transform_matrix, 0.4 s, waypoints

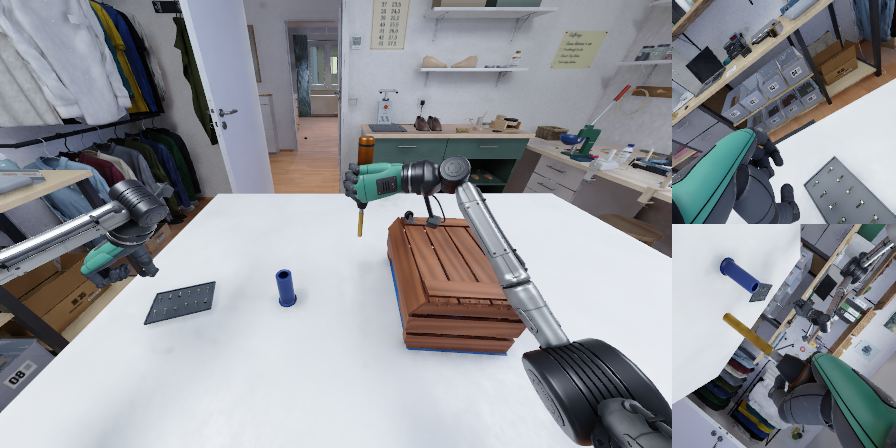R 674 -30 1054, 85 50 -14, -52 84 -15, 0, tips 35 63 103, 20 37 68, 5 35 69, -9 32 65, -22 30 62. L 520 439 893, 4 2 -100, 13 -99 -1, 13, tips 17 -27 107, 17 -67 108, 7 -44 74, -10 -40 66, -22 -39 59. Base. Head 0 23. Camera 175 0 1264, 83 0 -55, 0 -100 0
right matrix: -0.044 -0.519 0.854 0.674 -0.205 0.841 0.501 -0.030 -0.978 -0.153 -0.143 1.054; gripper: 0.000; thumb: 0.035 0.063 0.103; index: 0.020 0.037 0.068; middle: 0.005 0.035 0.069; ring: -0.009 0.032 0.065; little: -0.022 0.030 0.062
left matrix: 0.991 0.126 0.041 0.520 0.125 -0.992 0.016 0.439 0.043 -0.011 -0.999 0.893; gripper: 0.013; thumb: 0.017 -0.027 0.107; index: 0.017 -0.067 0.108; middle: 0.007 -0.044 0.074; ring: -0.010 -0.040 0.066; little: -0.022 -0.039 0.059
base: 0.000 0.000 0.000
head: 0.000 0.400

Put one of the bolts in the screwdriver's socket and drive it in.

right matrix: -0.059 -0.515 0.855 0.673 -0.202 0.845 0.495 -0.031 -0.978 -0.143 -0.154 1.054; thumb: 0.034 0.065 0.102; index: 0.021 0.045 0.054; middle: 0.004 0.046 0.058; ring: -0.011 0.042 0.050; little: -0.023 0.041 0.047
left matrix: 0.900 0.413 0.137 0.500 0.382 -0.901 0.206 0.452 0.208 -0.133 -0.969 0.850; gripper: 0.000; thumb: 0.018 -0.042 0.101; index: 0.020 -0.053 0.102; middle: 0.007 -0.044 0.070; ring: -0.010 -0.040 0.063; little: -0.020 -0.039 0.056
